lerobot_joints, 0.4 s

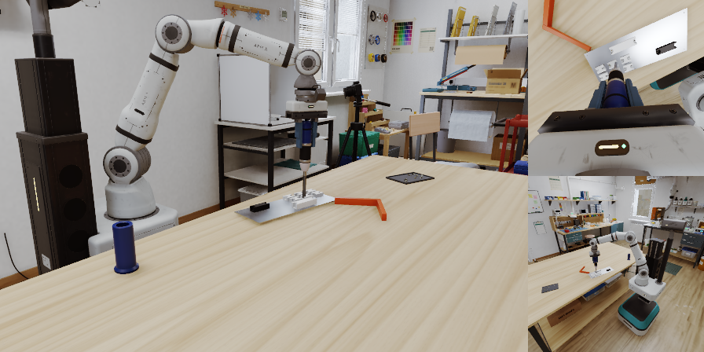R joints 54 20 88 0 72 63, 372 -435 940, 0 0 -100, -89 46 0, 32. Torso joints 306. Base. Camera -601 -1089 1147, 74 62 -25, 64 -77 0
{"j1.pos": 54.3, "j2.pos": 19.6, "j3.pos": 88.1, "j4.pos": -0.2, "j5.pos": 72.4, "j6.pos": 62.9, "grip.pos": 30, "t1.pos": 305.6, "forward.pos": 0.0, "left.pos": 0.0, "turn_left.pos": 0.0}

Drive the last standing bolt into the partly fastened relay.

{"j1.pos": 54.4, "j2.pos": 19.5, "j3.pos": 88.6, "j4.pos": -0.2, "j5.pos": 72.0, "j6.pos": 62.8, "grip.pos": 0, "t1.pos": 305.8, "forward.pos": 0.0, "left.pos": 0.0, "turn_left.pos": 0.0}
